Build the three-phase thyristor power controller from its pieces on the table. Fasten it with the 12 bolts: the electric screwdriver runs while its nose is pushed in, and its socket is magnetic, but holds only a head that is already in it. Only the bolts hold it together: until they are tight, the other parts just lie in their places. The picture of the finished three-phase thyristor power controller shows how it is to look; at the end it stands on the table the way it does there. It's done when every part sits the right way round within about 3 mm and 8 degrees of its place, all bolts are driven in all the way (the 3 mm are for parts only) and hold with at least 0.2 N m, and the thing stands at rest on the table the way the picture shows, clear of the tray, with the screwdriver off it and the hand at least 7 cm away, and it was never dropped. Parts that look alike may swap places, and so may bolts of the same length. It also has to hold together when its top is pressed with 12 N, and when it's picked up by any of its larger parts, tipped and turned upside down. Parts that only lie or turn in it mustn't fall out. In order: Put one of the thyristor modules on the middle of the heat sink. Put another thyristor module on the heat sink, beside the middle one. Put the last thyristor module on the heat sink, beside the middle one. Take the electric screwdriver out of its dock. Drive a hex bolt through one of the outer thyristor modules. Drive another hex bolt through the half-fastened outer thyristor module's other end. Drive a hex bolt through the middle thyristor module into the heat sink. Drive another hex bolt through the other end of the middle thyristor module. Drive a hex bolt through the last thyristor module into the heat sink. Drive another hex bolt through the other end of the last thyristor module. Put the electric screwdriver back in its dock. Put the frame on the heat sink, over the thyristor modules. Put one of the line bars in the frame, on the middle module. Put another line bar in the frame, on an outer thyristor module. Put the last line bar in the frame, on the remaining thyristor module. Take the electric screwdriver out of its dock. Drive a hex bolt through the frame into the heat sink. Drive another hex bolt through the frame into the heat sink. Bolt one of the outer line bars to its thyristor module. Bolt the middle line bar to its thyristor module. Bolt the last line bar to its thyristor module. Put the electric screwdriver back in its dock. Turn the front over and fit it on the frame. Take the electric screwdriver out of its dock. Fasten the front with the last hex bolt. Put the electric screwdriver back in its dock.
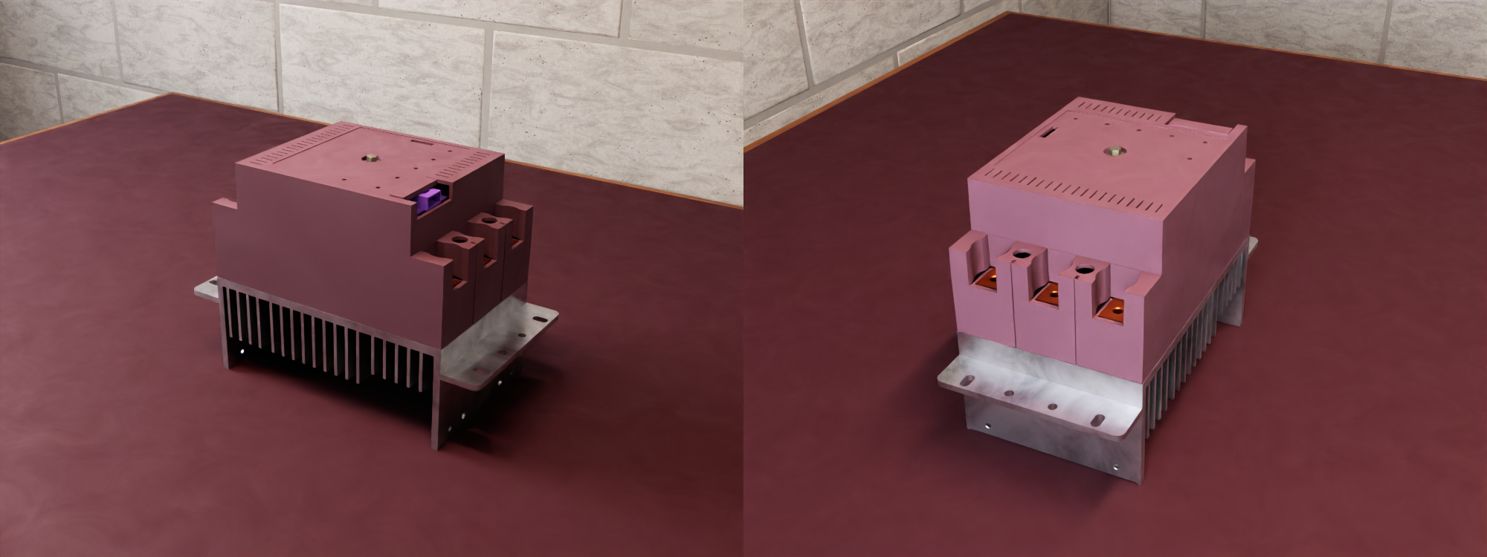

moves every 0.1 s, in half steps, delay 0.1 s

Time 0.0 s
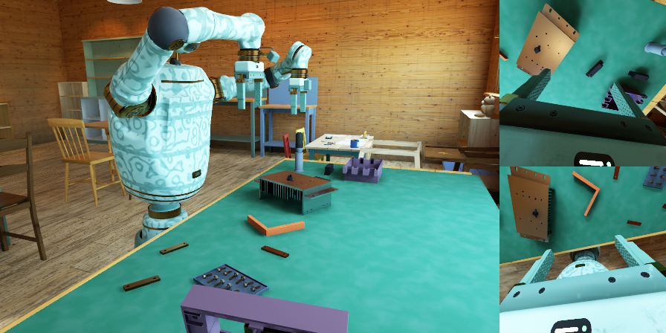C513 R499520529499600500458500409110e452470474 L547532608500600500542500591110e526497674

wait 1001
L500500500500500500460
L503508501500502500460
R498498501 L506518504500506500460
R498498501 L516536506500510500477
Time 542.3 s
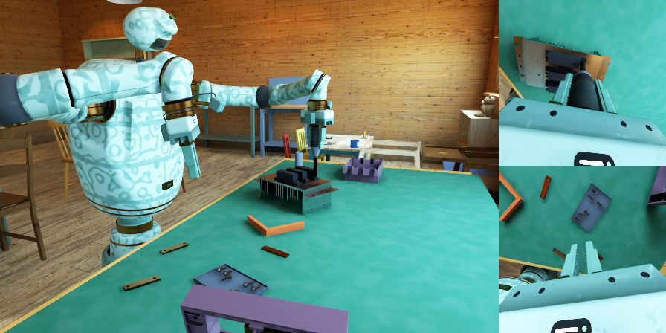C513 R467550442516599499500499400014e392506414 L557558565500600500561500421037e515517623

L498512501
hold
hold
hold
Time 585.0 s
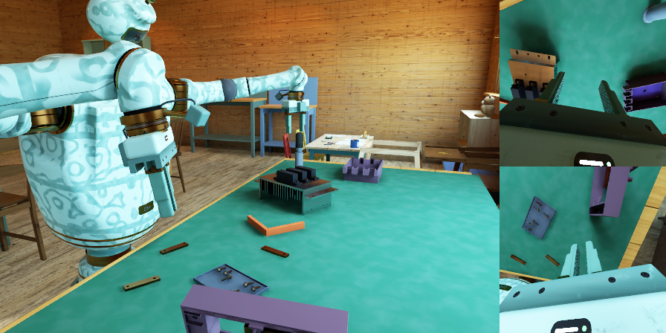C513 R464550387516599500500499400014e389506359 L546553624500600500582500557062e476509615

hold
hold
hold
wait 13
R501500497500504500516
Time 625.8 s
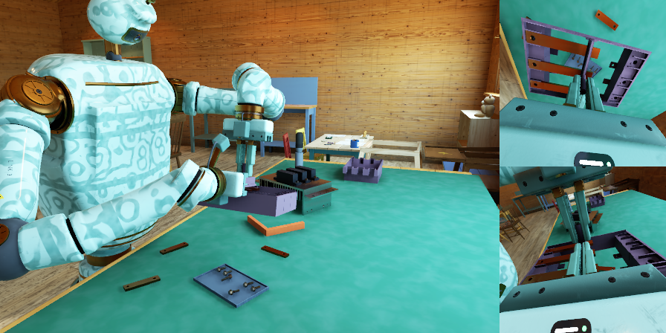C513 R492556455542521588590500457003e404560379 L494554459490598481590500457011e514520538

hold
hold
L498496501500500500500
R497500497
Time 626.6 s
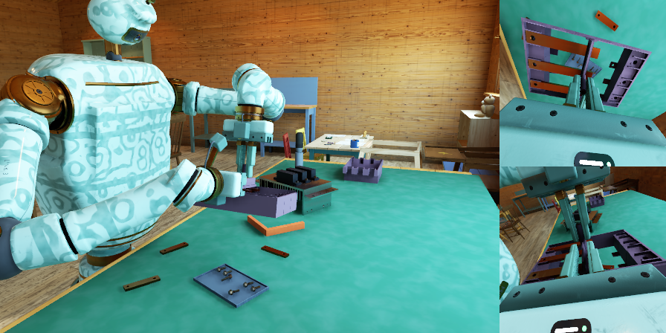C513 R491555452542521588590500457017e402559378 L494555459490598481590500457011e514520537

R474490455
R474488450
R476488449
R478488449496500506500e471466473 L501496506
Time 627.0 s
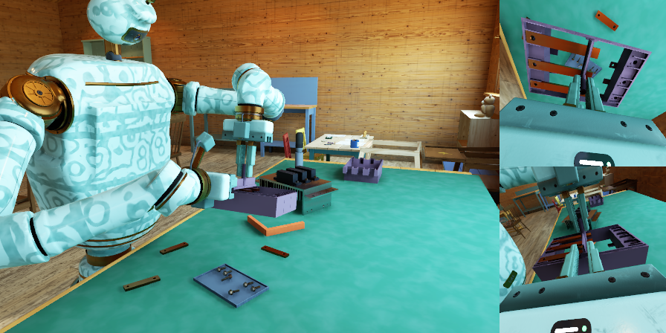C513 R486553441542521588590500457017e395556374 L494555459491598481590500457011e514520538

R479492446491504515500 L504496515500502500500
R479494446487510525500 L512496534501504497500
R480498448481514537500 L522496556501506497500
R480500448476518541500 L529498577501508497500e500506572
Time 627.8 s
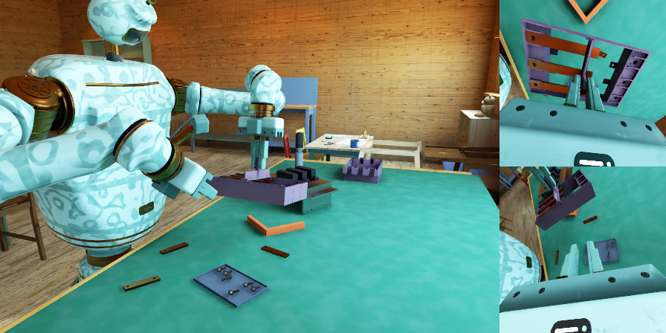C513 R476552417540563567571525434017e386532362 L504556484493599485585498448011e514521559

R476498445471532539500 L535498596503510497500
R478498444471534534500 L538496599505510496500
R479498441470536532500 L539494601506510498500
R478496444470538530500 L537494602506510498500
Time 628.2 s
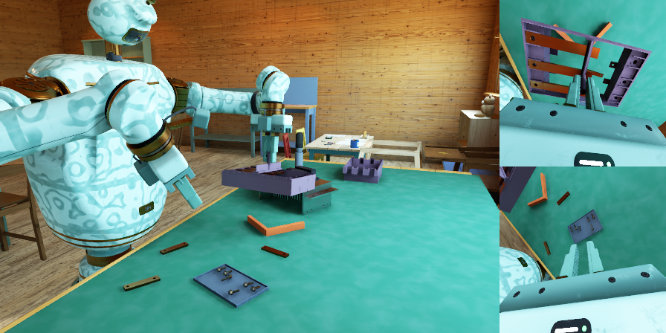C513 R471552404533585541544525414017e385522360 L513556505494599489580498441011e508521578

R478494444469538529500 L539498601505510496500
R477494447469536524500 L538500599505510496500
R480494452472534521500 L537498597505510496500
R484496463478528516500 L537498595503510497500
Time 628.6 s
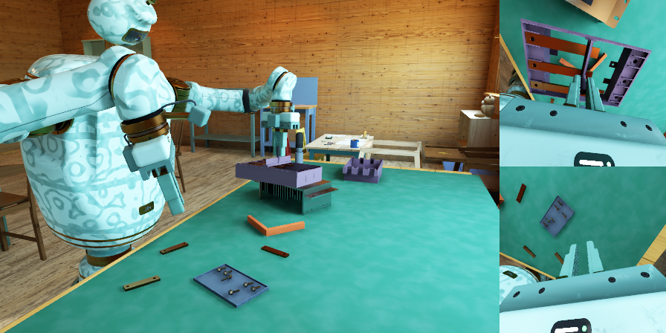C513 R466551392522597512513510401017e388516359 L521556527496600492575498434011e498519595

R491496478484518509500 L539500596504510498500
R495498489491508504500 L538500599506510498500
R498500496496502502500 L535498598505510496500
R497500499 L535498596505510496500
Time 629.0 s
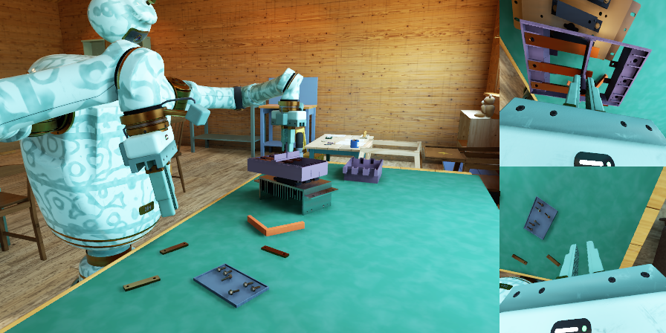C513 R464550387517599500501500400017e390513359 L530557549498600495568498427011e488516606

L533498592506510498500
L529502579506508498500
L521506559504504498500
L513506536504502498500
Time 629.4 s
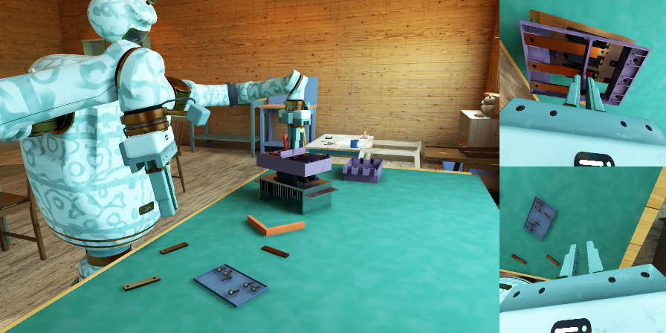C513 R464550387517599500501500400017e390513359 L538558567499600499563499422011e481513611

L504504514
L499502503
hold
hold
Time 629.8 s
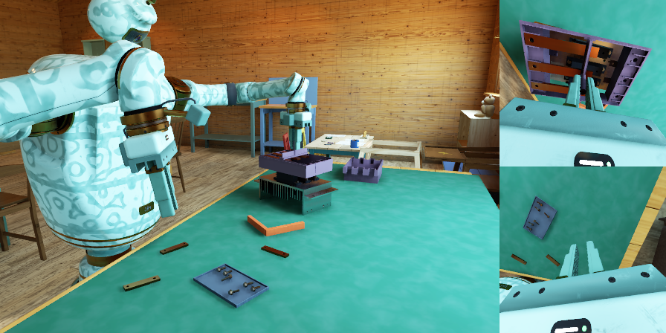C513 R464550387517599500501500400017e390513359 L539560570500600500562500422011e480513612

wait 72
L499498498
L499500498500502500500
L499508498
L499518498500504500500
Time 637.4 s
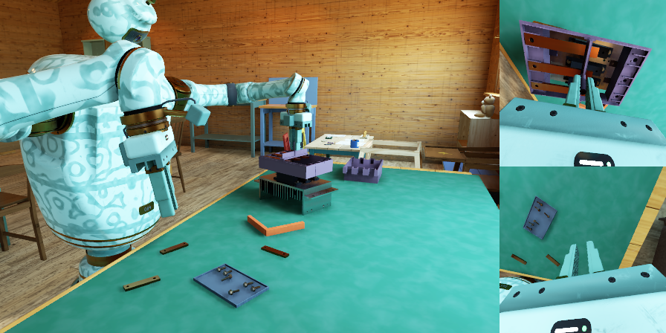C513 R464550387517599500501500400017e390513359 L539561570500600500562500421011e480513612

L497522499
L497522499500504500500
L500520500
L499514498500502500500
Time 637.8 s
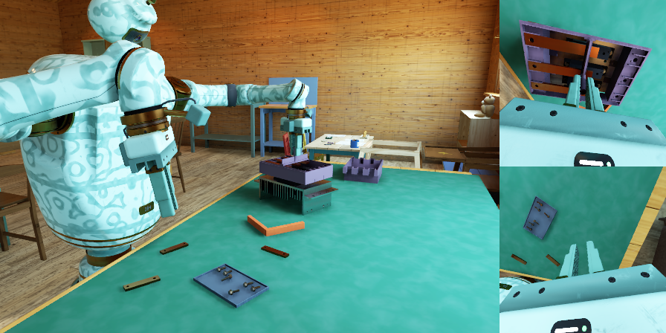C513 R464550387517599500501500400017e390513359 L539566570500600500560500420011e480514612

L497508499
L497504499
hold
L498502501
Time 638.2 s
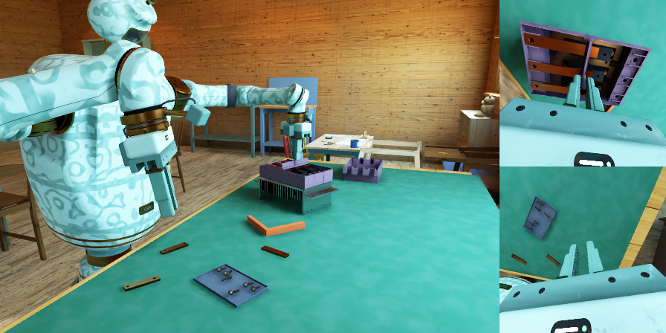C513 R464550387517599500501500400017e390513359 L539569569500600500559500419011e480514612

hold
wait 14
L496504500
hold
L496504500
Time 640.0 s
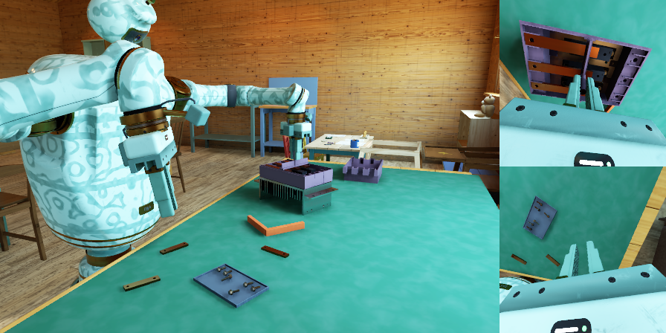C513 R464550387517599500501500400017e390513359 L539569569501600500559499419011e480514612

hold
L497506499
L498504501
hold
L498506501
L496506502
L496504502
hold
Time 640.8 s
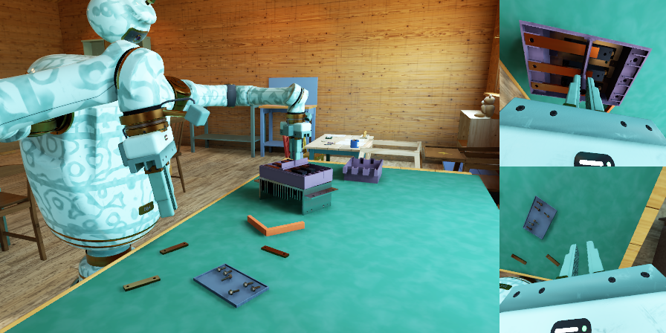C513 R464550387517599500501500400017e390513359 L539569569501600500559499419011e480514612

hold
hold
L498506501
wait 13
L496506502
hold
L495504504
L494504502
L497504499
hold
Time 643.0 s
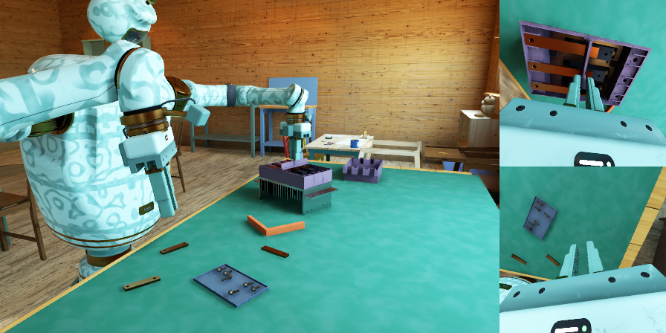C513 R464550387517599500501500400017e390513359 L539569570500600500559500419011e480514612

L499504498
L500504500
hold
L499504503
hold
L497504503
hold
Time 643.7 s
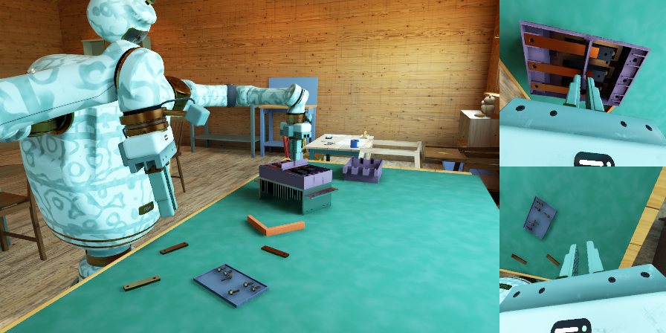C513 R464550387517599500501500400017e390513359 L539569570500600500559500419011e480514612

L496504502
L498504501
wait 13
L498504501500500500515
L498504501500500500514
hold
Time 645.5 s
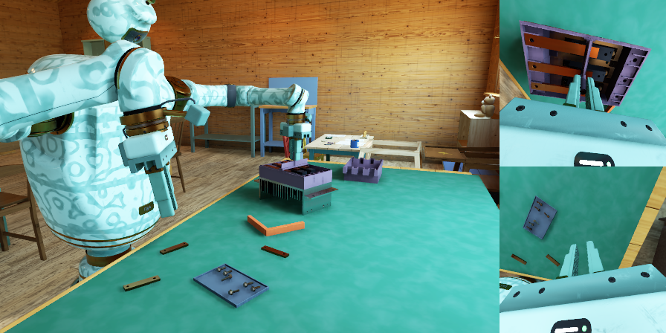C513 R464550387517599500501500400017e390513359 L539570570500600500559500419020e480514612

hold
hold
L500492500
L500480500
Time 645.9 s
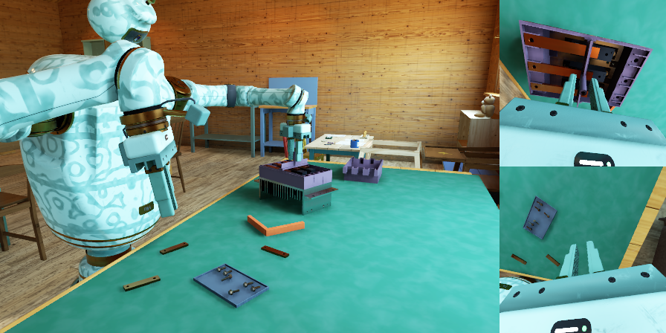C513 R464550387517599500501500400017e390513359 L539570570500600500559500419025e480514612

L500466500
L498456501
L498452501
L500454500
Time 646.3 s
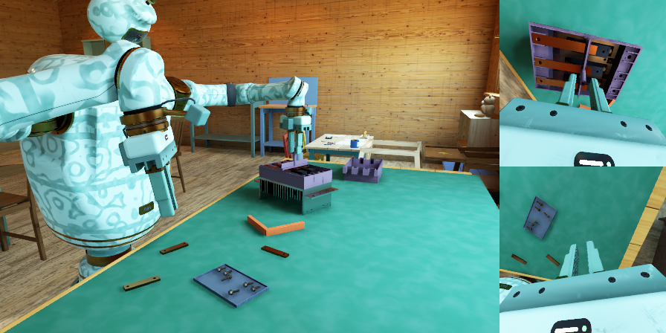C513 R464550387517599500501500400017e390513359 L539562570500600500559500419025e480513612

L500466500
L500480500
L500490500
hold
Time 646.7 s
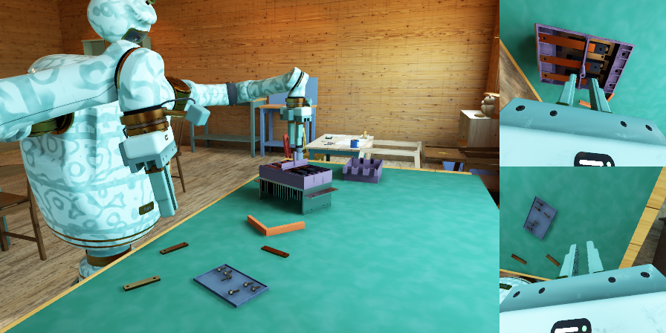C513 R464550387517599500501500400017e390513359 L539555570500600500559500419025e481513612

hold
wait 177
L498500501500500500515
L498500494500502500500
L495500483500506500500
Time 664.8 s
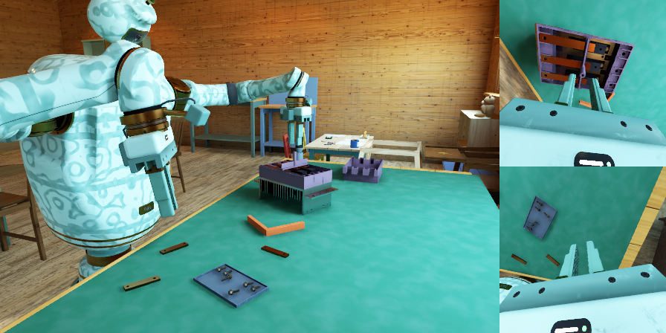C513 R464550387517599500501500400017e390513359 L539556569500600500559500419040e481513612

L491504463500514500500
L484508444500520500500
L478510424500528500500
L477510410498534501500
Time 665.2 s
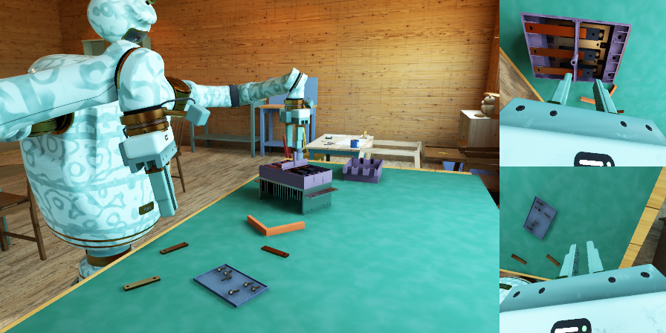C513 R464550387517599500501500400017e390513359 L536557560500600500548500412040e484515609

L476510404498534501500
L474510404500534500500
L474512404500536500500
L474512404500534500500
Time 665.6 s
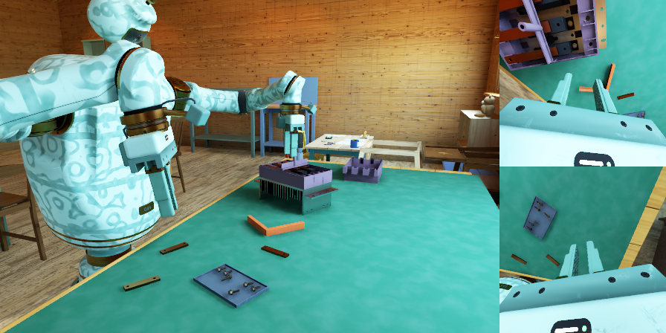C513 R464550387517599500501500400017e390513359 L530560538500600500523500403040e493520600

L477516405498534501500
L478524409498536501500
L480534413500536500500
L480544417500534500500
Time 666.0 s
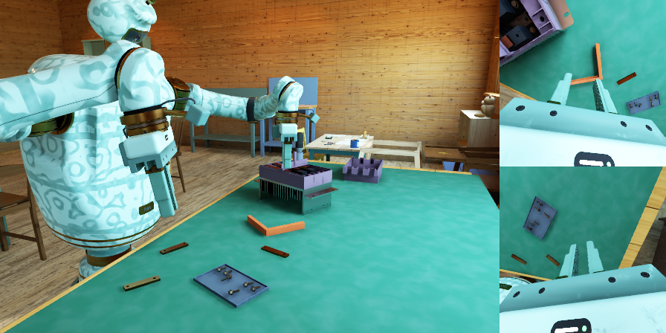C513 R464550387517599500501500400017e390513359 L525564518499600500496500400040e503527586

L478550418498534501500
L476552419498534501500
L478552418499534498500
L478552418499536498500
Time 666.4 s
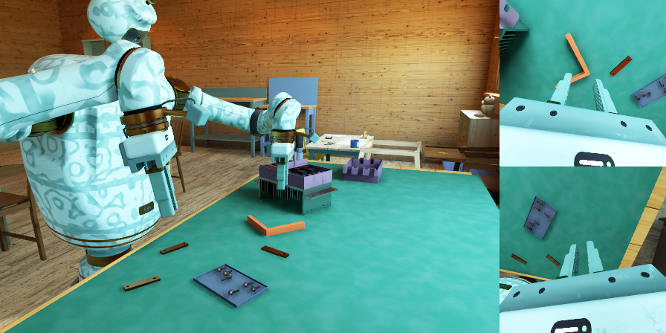C513 R464550387517599500501500400017e390513359 L520575499499600501470500405040e507536570

L478552418498536501500
L478552418497534499500e483558420
L478548424497532499500
L482542434497528499500
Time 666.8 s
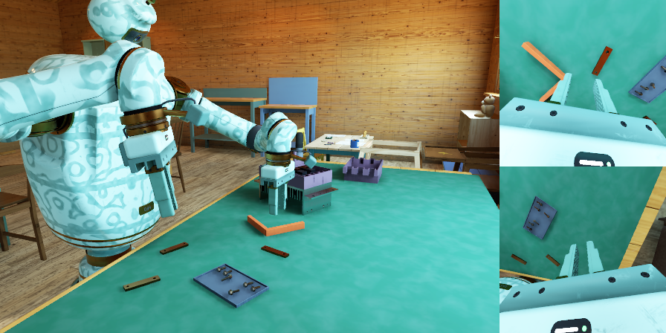C513 R464550387517599500501500400017e390513359 L515587481499600501445500416040e506547552

L488532451499522498500
L491520469499514498500
L496510486
hold
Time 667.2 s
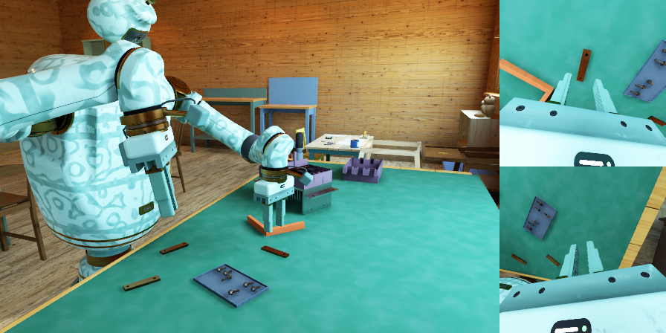C513 R464550387517599500501500400017e390513359 L513593471499600501434500425040e502554541

L498500501500500500500
hold
hold
hold
hold
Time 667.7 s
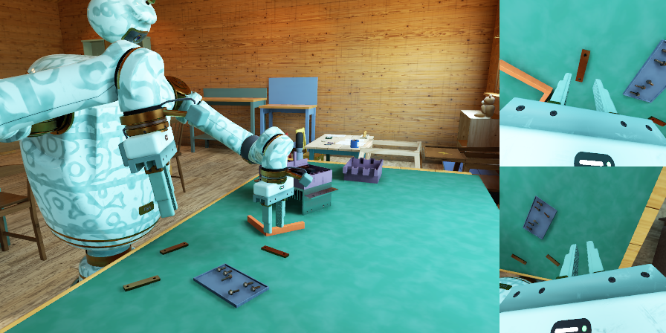C513 R464550387517599500501500400017e390513359 L512593471499600500433500425040e502554540

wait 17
L501504502
L501510502
L501522502498500501500
L503536501
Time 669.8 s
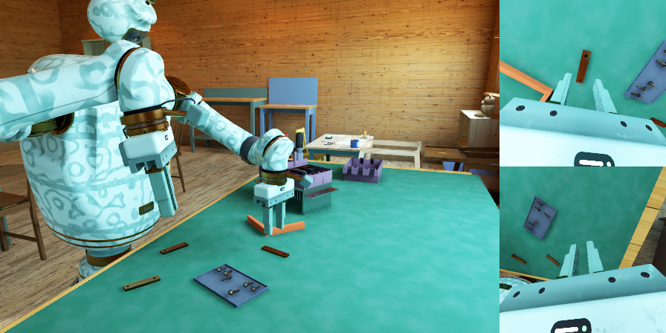C513 R464550387517599500501500400017e390513359 L513595471499600500434500425040e501555541

L503544501e476534499
L500546500
L497538499
L498530501499500498500
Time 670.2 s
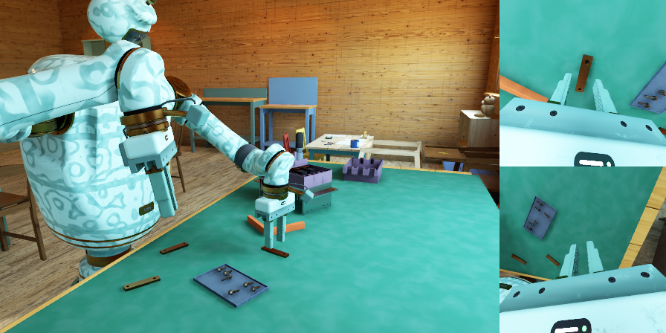C513 R464550387517599500501500400017e390513359 L513605471499600500434499425040e497561540

L498522501
L498514501
hold
L500500500
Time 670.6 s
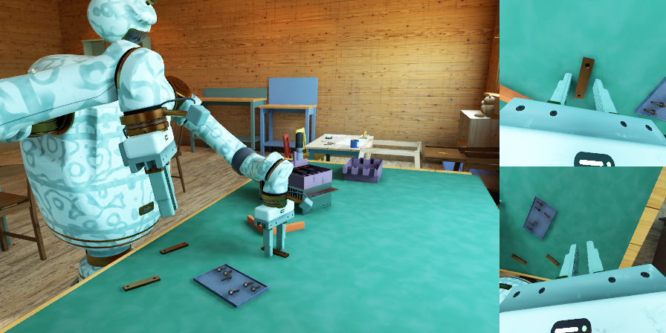C513 R464550387517599500501500400017e390513359 L513609471499600500434499425040e494564541

L500500500500500500460
hold
hold
hold
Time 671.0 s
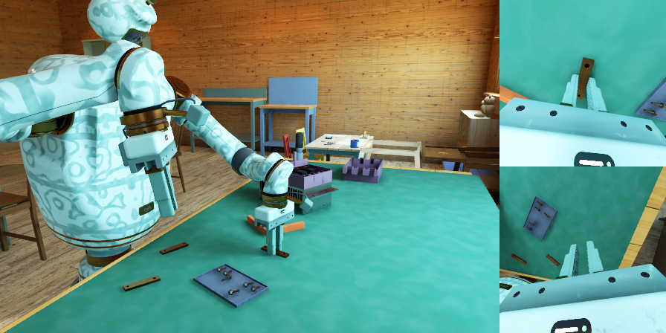C513 R464550387517599500501500400017e390513359 L513610471499600500434499425017e494564540

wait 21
L498496501
L498490501
L499480503
L502466504
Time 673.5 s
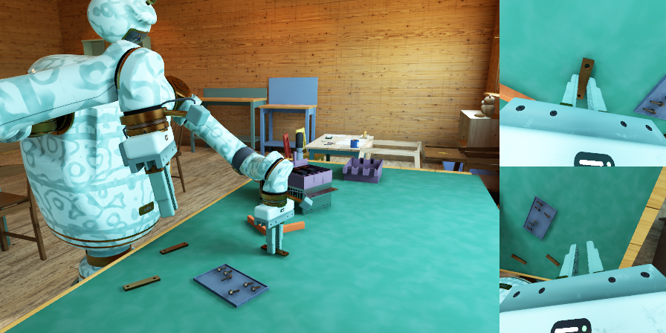C513 R464550387517599500501500400017e390513359 L513608471499600500434499425017e495564541

L503454507
L506446519500502500500
L512442534
L522444551501502502500e522468545
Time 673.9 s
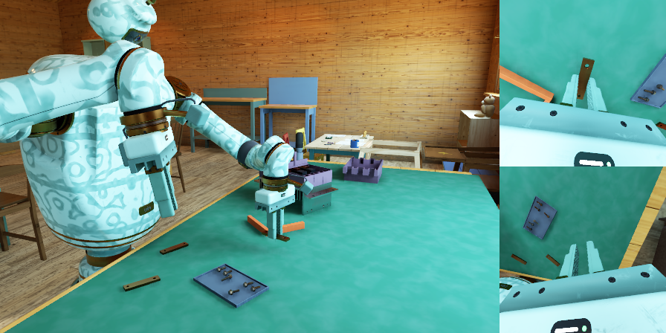C513 R464550387517599500501500400017e390513359 L514598474500600499433499426017e499559543

L528444564501504502500
L531442572500506500500
L530442574
L529446577501504502500
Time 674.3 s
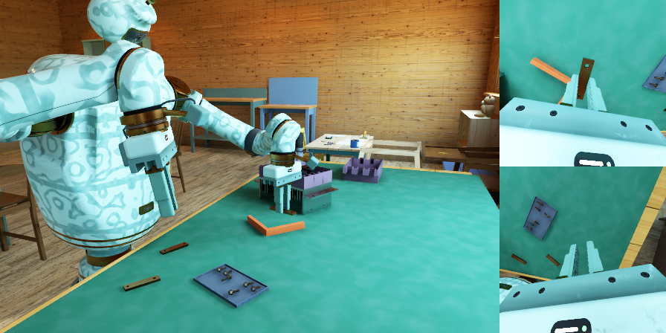C513 R464550387517599500501500400017e390513359 L520585488500600499431499428017e504551555

L529446579501506502500
L530446581
L530450581502504499500e496464561
L533456582502506499500
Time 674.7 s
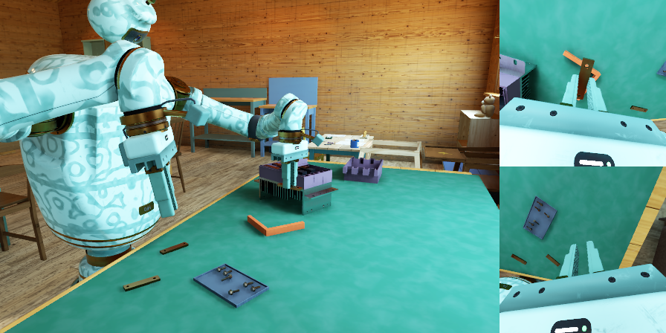C513 R464550387517599500501500400017e390513359 L527574506500600499429499430017e505541570

L535464583
L535476583501504502500
L535488587500506500500
L537496591
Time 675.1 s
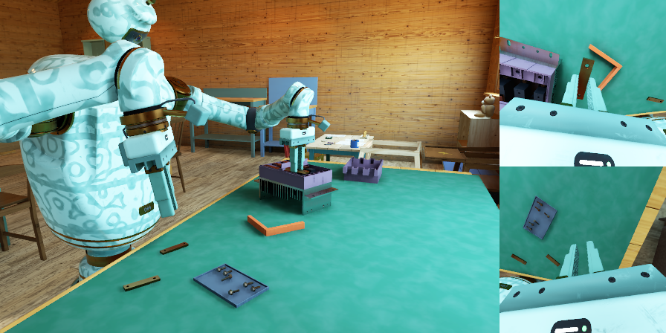C513 R464550387517599500501500400017e390513359 L535567523499600499426499433017e502535583

L537498591502504499500e472500540
L534498590
L533500586500504500500
L530506581500506500500
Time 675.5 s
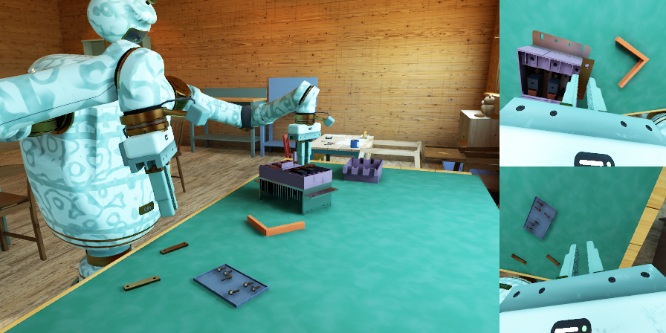C513 R464550387517599500501500400017e390513359 L543567543499600499424499435017e496534592

L526512565502504499500
L516518543502502499500
L508520525
L505516511
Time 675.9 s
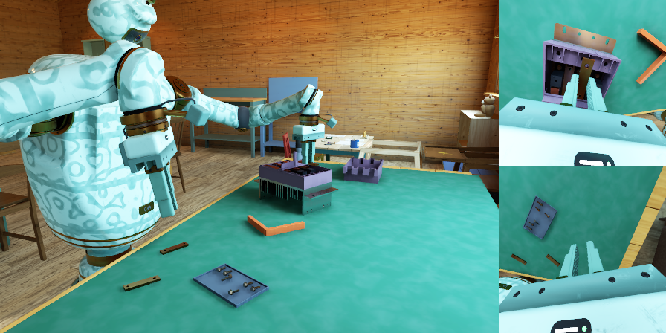C513 R464550387517599500501500400017e390513359 L549570556499600499422499437017e492535597

L501510502
hold
L497500499
hold
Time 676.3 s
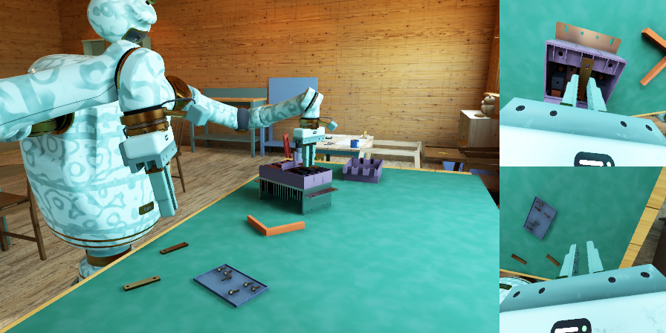C513 R464550387517599500501500400017e390513359 L549572557499600500422499437017e492536597

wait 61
L500500500
L500504500500502500500
L500510500502502499500
L500516500
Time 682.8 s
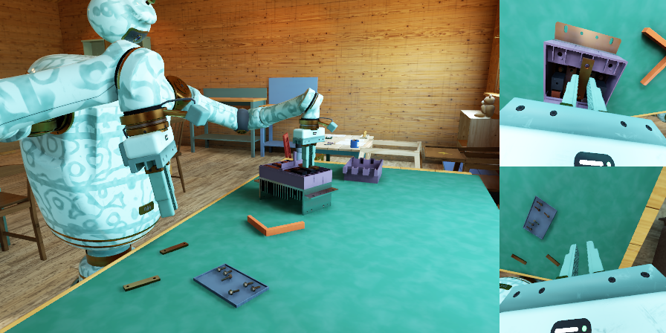C513 R464550387517599500501500400017e390513359 L549573557499600500421499438017e492537597

L499516498502502499500
L500512500e499514494
L498508501502500499500
hold
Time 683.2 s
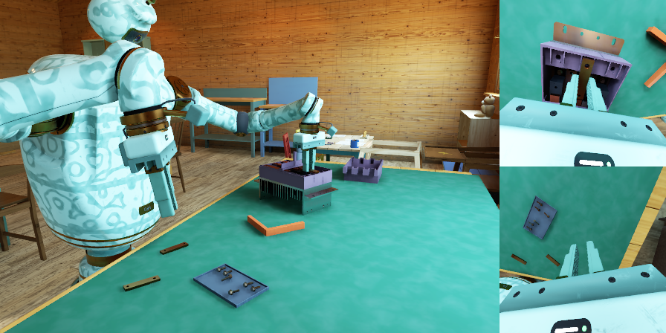C513 R464550387517599500501500400017e390513359 L549577556500600501421501439017e491540596

L500502500
hold
hold
hold
hold
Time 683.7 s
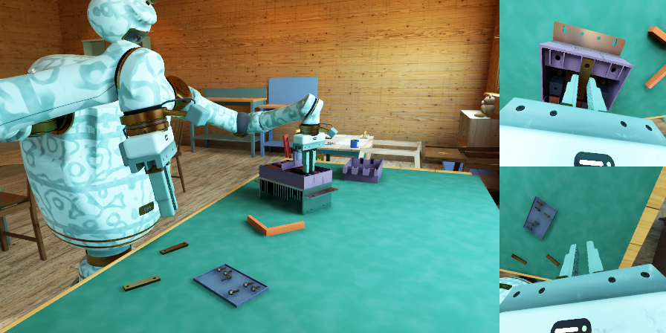C513 R464550387517599500501500400017e390513359 L549577556500600502421501439017e491540595

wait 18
L498500501
L500502500
L500504500
L500504500
hold
